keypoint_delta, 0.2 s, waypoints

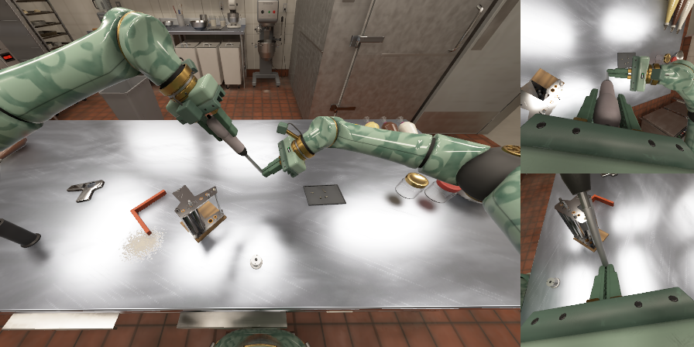R 20 391 381, -72 70 1, -7 -8 99, 2. L -84 235 360, 50 86 12, 86 -47 -23, 34. Base. Head 0 46. Camera 573, 0 72 69, 100 0 0

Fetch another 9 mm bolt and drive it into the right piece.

R500502500501500491499499507 L500500500492504502509495497 E500500
